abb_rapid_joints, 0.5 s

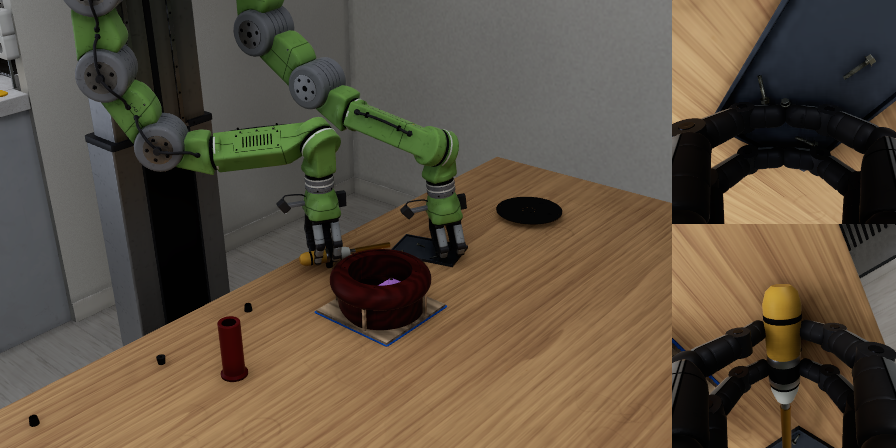R joints -44 -2 20 77 38 -115 -68, 362 73 39, 1 0 -100, -86 50 -1, 22, tips 19 -20 145, 18 19 145, -18 19 145, -18 -19 145. L joints 10 -1 42 37 20 -87 -22, 523 294 1, 8 10 -99, -78 63 0, 0, tips 19 7 129, 18 -6 129, -18 -5 128, -18 6 128. Torso joints 792. Base. Camera 1526 -1045 883, -64 64 -43, 72 69 -4
T_ROB_R: MoveAbsJ [-44.0,-2.0,20.0,76.6,38.2,-115.2,-67.5], vmax, fine, tool0;
T_ROB_R: g_MoveTo 22.1;
T_ROB_R: Set_thumb [18.9,-19.6,145.2];
T_ROB_R: Set_index [18.4,18.5,145.2];
T_ROB_R: Set_middle [-18.4,18.7,145.0];
T_ROB_R: Set_ring [-18.4,-19.3,145.3];
T_ROB_L: MoveAbsJ [9.6,-0.6,41.9,37.1,20.3,-86.8,-22.0], vmax, fine, tool0;
T_ROB_L: g_MoveTo 0.0;
T_ROB_L: Set_thumb [18.7,7.5,128.7];
T_ROB_L: Set_index [18.4,-6.3,128.5];
T_ROB_L: Set_middle [-18.4,-5.2,128.1];
T_ROB_L: Set_ring [-18.4,5.8,127.9];
Set_torso [792.1];
Set_base [0.0,0.0,0.0];

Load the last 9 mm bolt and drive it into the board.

T_ROB_R: MoveAbsJ [-44.1,-1.1,20.0,75.8,38.1,-115.1,-67.4], vmax, fine, tool0;
T_ROB_R: g_MoveTo 7.0;
T_ROB_R: Set_thumb [17.9,7.4,132.2];
T_ROB_R: Set_index [17.4,-20.6,123.2];
T_ROB_R: Set_middle [-19.4,-21.3,121.0];
T_ROB_R: Set_ring [-19.4,22.7,119.2];
T_ROB_L: MoveAbsJ [9.5,-3.2,45.4,38.9,21.5,-90.2,-20.4], vmax, fine, tool0;
T_ROB_L: Set_thumb [18.6,0.5,125.3];
T_ROB_L: Set_index [18.4,4.7,121.9];
T_ROB_L: Set_middle [-18.4,4.1,123.4];
T_ROB_L: Set_ring [-18.4,-2.9,122.4];
Set_base [-0.1,-0.1,0.0];
